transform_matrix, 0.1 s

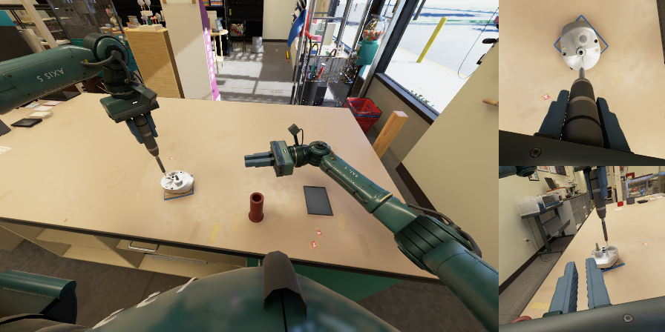R 497 66 149, -22 97 -6, 97 22 0, 12. L 499 366 210, 1 1 -100, -84 55 0, 32. Base. Camera 111 11 501, 72 10 -69, 14 -99 0
right matrix: -0.011 0.975 -0.223 0.497 0.060 0.223 0.973 0.066 0.998 -0.003 -0.061 0.149; gripper: 0.012
left matrix: -0.546 -0.837 0.009 0.499 -0.837 0.547 0.007 0.366 -0.011 -0.004 -1.000 0.210; gripper: 0.032
base: 0.000 0.000 0.000

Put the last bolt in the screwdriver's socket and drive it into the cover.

right matrix: -0.012 0.974 -0.224 0.497 0.059 0.225 0.973 0.066 0.998 -0.002 -0.060 0.149
left matrix: -0.546 -0.838 0.010 0.499 -0.838 0.546 0.007 0.366 -0.011 -0.004 -1.000 0.206; gripper: 0.000
